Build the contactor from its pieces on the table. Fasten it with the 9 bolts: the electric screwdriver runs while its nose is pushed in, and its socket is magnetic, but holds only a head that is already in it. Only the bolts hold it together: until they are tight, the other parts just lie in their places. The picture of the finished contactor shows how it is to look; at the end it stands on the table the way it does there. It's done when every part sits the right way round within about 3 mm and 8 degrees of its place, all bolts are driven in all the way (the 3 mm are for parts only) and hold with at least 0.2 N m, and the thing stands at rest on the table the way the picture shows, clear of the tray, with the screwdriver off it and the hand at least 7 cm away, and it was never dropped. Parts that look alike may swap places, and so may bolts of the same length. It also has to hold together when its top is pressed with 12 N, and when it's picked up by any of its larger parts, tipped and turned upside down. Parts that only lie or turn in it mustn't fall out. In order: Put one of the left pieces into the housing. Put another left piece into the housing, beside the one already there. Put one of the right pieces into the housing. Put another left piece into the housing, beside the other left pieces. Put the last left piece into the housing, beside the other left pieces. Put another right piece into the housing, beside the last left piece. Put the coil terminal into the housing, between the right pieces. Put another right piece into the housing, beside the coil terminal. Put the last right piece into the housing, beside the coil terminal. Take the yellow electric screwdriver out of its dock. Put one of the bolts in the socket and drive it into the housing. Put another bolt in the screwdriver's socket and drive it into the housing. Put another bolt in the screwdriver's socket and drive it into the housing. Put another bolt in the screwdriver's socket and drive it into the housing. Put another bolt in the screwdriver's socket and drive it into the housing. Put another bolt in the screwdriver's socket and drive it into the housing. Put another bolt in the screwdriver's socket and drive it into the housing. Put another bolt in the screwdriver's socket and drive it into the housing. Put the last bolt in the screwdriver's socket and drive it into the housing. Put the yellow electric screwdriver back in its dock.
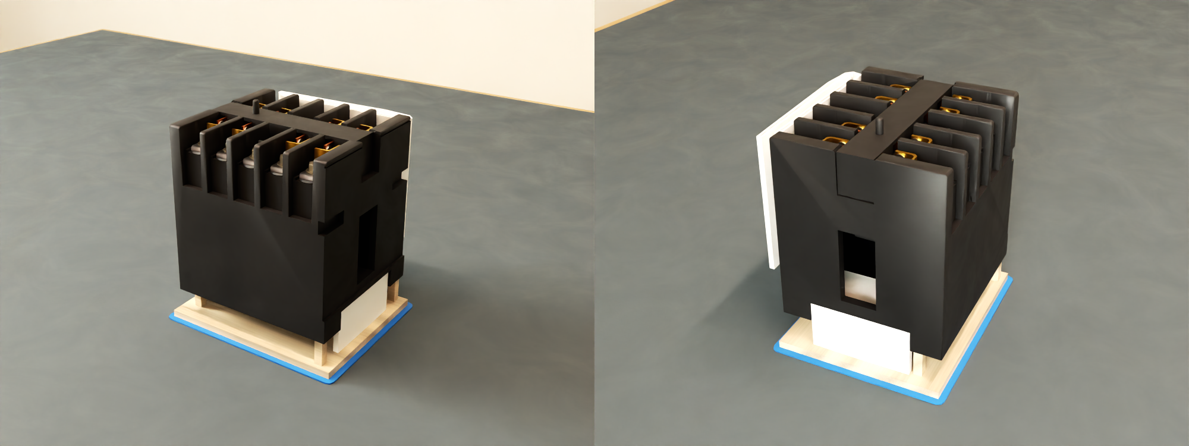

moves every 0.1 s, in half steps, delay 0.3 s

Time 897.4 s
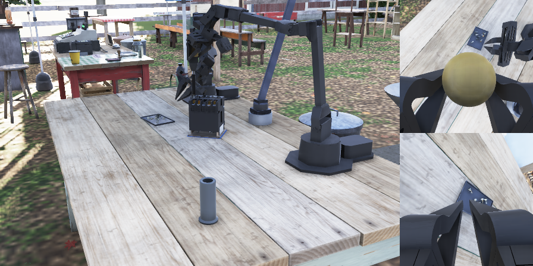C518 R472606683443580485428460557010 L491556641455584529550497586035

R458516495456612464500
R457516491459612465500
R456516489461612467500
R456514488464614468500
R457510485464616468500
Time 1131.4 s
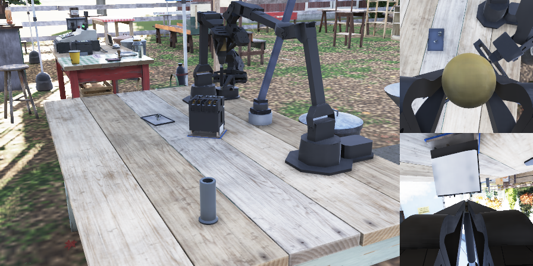C518 R520592675465530411591488460003 L518556677471588538580501559035

R503480495495500497500 L501460502508500504500
L500448500510498505500
L498432494513494506500
R503480495495500497500 L500410487520490508500
R501484497 L502392480525488511500
L504392480525488511500
L505396477523488511500
hold
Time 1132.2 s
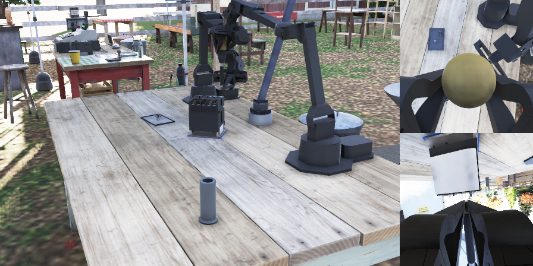C518 R521591675465530411591488460003 L518553677470587539579500562035

hold
hold
L504438488
hold
hold
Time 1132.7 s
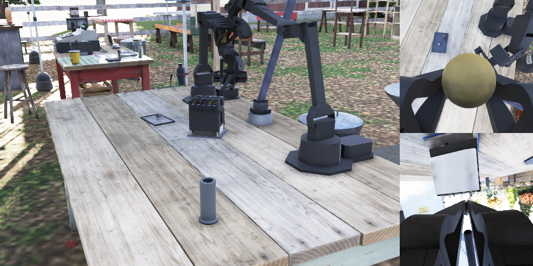C518 R521591675465530411591488460003 L518547675467585541575497566035

hold
hold
hold
hold
hold
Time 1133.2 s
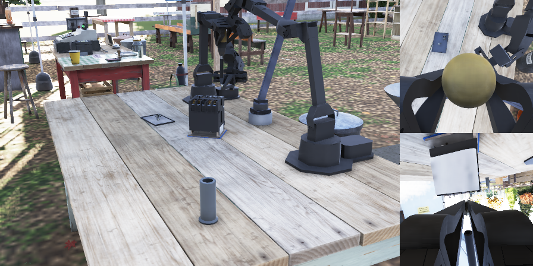C518 R521591675465530411591488460003 L518547675467585541575497566035

hold
hold
hold
hold
hold
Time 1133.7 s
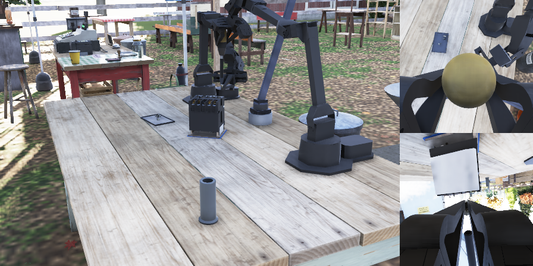C518 R521591675465530411591488460003 L518547675467585541575497566035

hold
hold
hold
hold
hold
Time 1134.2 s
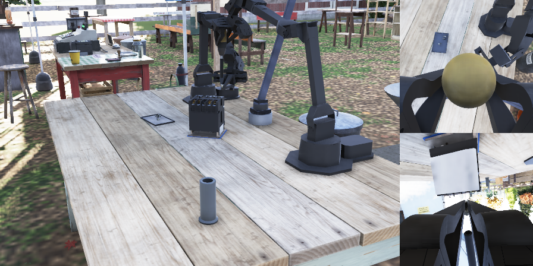C518 R521591675465530411591488460003 L518547675467585541575497566035

hold
L503448484511498507500
L499460473511496507500
L493474454508494506500
L487488430508488506500
L485498410506486506500
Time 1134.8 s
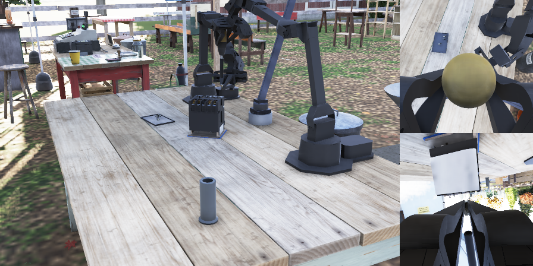C518 R521591675465530411591488460004 L518547675467585542575497566035

L487504399507484508500
L493504403507486508500
L498498420507488508500
L502488444
L504478467
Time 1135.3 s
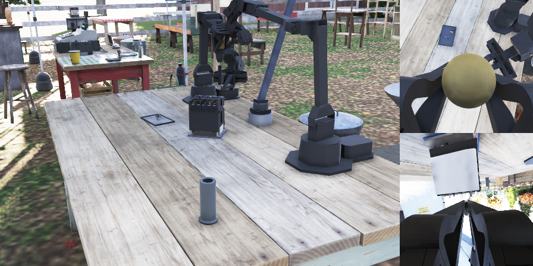C518 R521591675465530411591488460004 L515553660464585538570498572035

hold
hold
hold
hold
hold
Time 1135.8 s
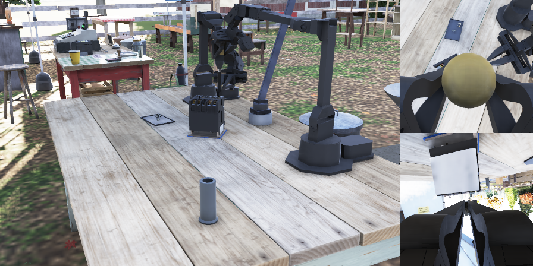C518 R521591675465530411591488460004 L515557654462585537567498574035

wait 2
R502484499
R505482509495500497500
R509482520494502496500
R510482535494504494500
R499480540494510489500
R471480533494524477500
R436480522492540465500
R404486509492558452500
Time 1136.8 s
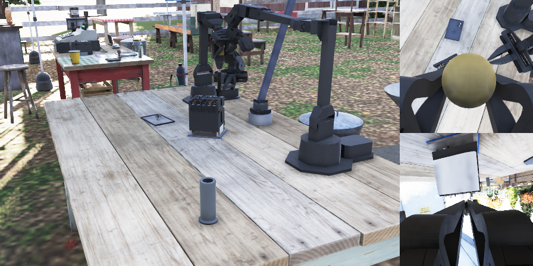C518 R521591678464530412590486458004 L515557654462585537567498574035

R379488503489570442500
R366490503486580435500
R365492507481584430500
R370494514478588427500
R378496520473592427500
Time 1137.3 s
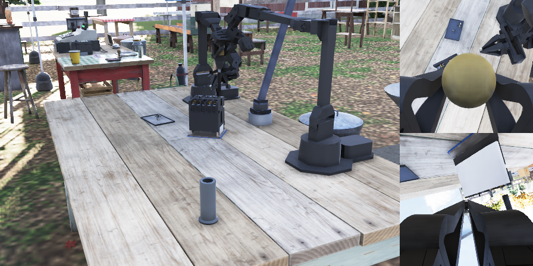C518 R504593682445542428562463431004 L515557654462585537567498574035

R385494522469594426500
R393496521467596427500
R400502521466596429500
R408510521466598431500
R413524519467600433500
